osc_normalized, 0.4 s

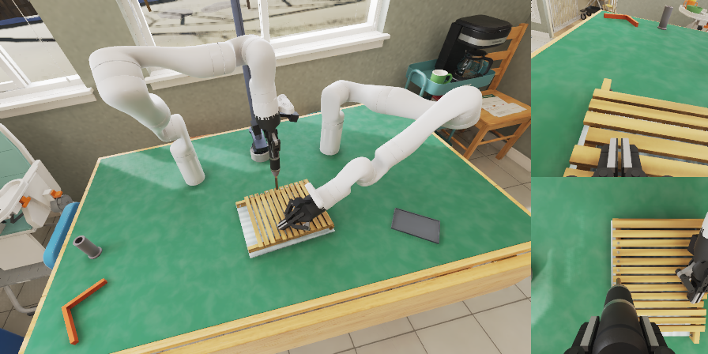R 280 14 266, 1 6 -100, 100 7 1, 36. L 456 -1 69, 7 -86 -50, -98 -16 15, 3. Camera 908 -95 795, -69 8 -72, 21 97 -10

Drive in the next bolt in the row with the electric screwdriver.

[0.000, 0.000, 0.000, 0.000, 0.000, 0.000, 0.37, 0.000, 0.000, 0.000, 0.000, 0.000, 0.000, 0.84]
